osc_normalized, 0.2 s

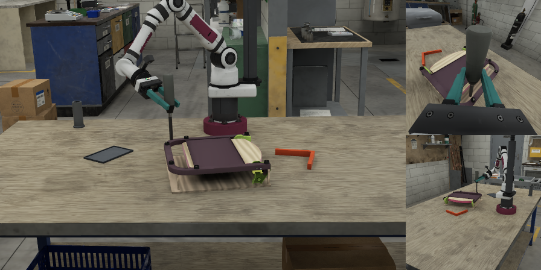R 385 -162 204, 61 68 -41, 74 -67 0, 34. Camera 2108 45 635, -95 -6 -29, -5 100 -3

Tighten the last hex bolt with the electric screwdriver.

[0.003, -0.025, 0.007, 0.000, 0.000, 0.000, 1.00]
